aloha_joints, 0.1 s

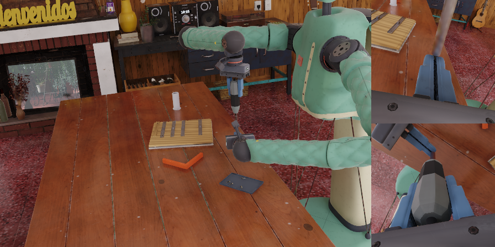R joints 95 12 -81 114 98 -97 58, 538 181 1087, 0 0 -100, 70 -71 0, 34. L joints 50 72 -74 122 -23 49 -99, 542 194 906, -17 -97 -15, -99 17 0, 2. Torso joints 632. Camera 1000 1741 1659, -14 -91 -39, -98 19 -8
[0.881, 1.254, -1.288, 2.122, -0.396, 0.851, -1.723, 0.02, 1.659, 0.202, -1.415, 1.988, 1.710, -1.687, 1.018, 0.31, 0.632]

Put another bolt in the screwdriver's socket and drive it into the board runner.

[0.879, 1.254, -1.286, 2.122, -0.391, 0.853, -1.727, 0.00, 1.655, 0.202, -1.418, 1.989, 1.703, -1.685, 1.018, 0.00, 0.632]
